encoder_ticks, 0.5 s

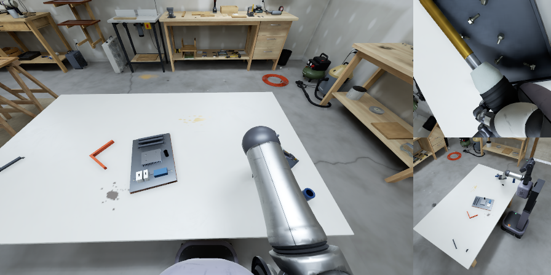R joints 98 -7 -31 81 21 33 -140, 624 -388 827, 76 -63 17, 26 6 -96, 0, tips 14 56 98, 18 60 104, 4 31 101, -10 44 101. Torso joints 740. Base. Head 0 50. Camera 129 -2 1409, 65 0 -76, 0 -100 0
3158,1964,1696,2971,2290,2424,455,0,14,56,98,18,60,104,4,31,101,-10,44,101,740,0,0,2048,2047,2612

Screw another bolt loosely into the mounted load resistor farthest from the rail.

3287,2192,1897,2920,1856,2160,488,0,16,67,91,17,51,103,4,28,99,-10,43,100,740,0,0,2048,2048,2612
